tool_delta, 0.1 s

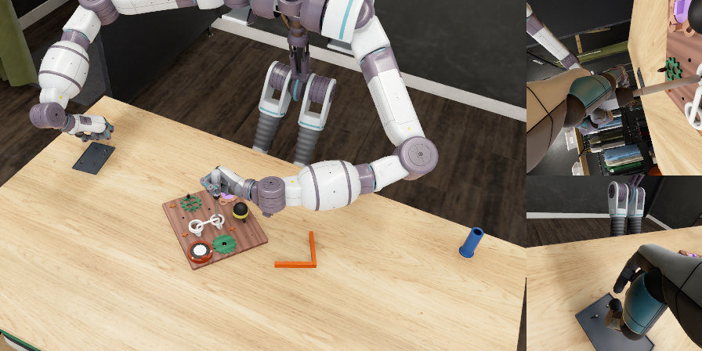R -532 1316 1408, -3 96 29, 96 -5 27, 3, tips 24 41 133, 27 75 135, 9 55 93. L -144 1213 1072, -92 32 -23, 28 13 -95, 0, tips 84 -118 98, 31 -42 81, 7 -45 71. Base. Camera 2149, 4 72 69, 100 -5 0

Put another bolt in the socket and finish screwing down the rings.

R498493522504490485499t500501500i500500500m500500500 L500500500500500500500t500500500i500497497m501496497 B500500500
